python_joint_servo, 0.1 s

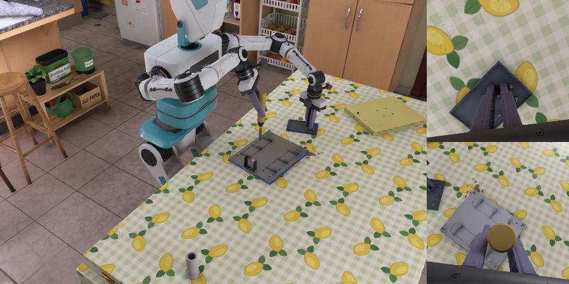R joints 114 20 -91 115 -91 82 -101, 423 8 265, 41 13 -90, 31 -95 0, 31. L joints 76 57 -89 85 84 -78 98, 497 372 15, 0 0 -100, 94 -33 0, 12. Torso joints 317. Base. Camera 1045 -1211 1153, -46 65 -61, 82 57 -2
right.servo_j([1.993, 0.343, -1.582, 2.004, -1.592, 1.428, -1.766])
right.gripper.move(0.031)
left.servo_j([1.326, 1.002, -1.559, 1.479, 1.460, -1.363, 1.717])
left.gripper.move(0.012)
torso.move(0.317)
base.move(0.000, 0.000, 0.000)

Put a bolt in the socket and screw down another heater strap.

right.servo_j([1.995, 0.344, -1.581, 2.005, -1.590, 1.430, -1.765])
right.gripper.move(0.000)
left.servo_j([1.336, 1.007, -1.556, 1.493, 1.458, -1.376, 1.726])
